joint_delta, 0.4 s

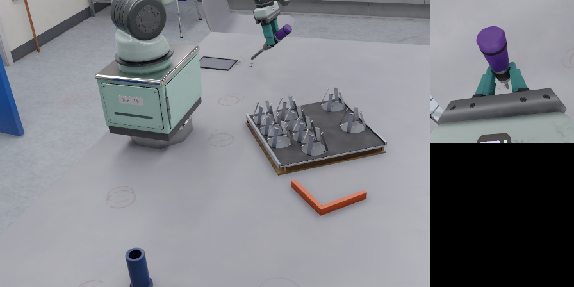R joints -56 57 26 85 -48 50 -64, 220 493 129, 22 -4 -98, -18 -98 0, 33. Camera 714 -1230 812, -34 78 -52, 93 36 -7

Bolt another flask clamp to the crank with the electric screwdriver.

R492403408639475502670467
